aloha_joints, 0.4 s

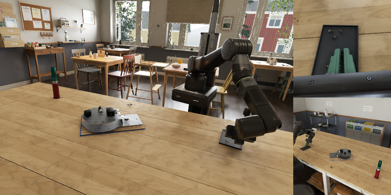R joints -39 78 43 21 104 24, 459 350 787, -75 -17 -64, -22 98 0, 6. Torso joints 463. Base. Camera 1309 374 1227, -80 -50 -34, -55 84 5
[-0.688, 1.361, 0.754, 0.373, 1.823, 0.413, 0.06, 0.463, 0.000, 0.000, 0.000]

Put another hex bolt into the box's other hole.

[-0.611, 1.257, 0.887, 0.370, 1.745, 0.276, 0.03, 0.463, 0.000, 0.000, 0.000]
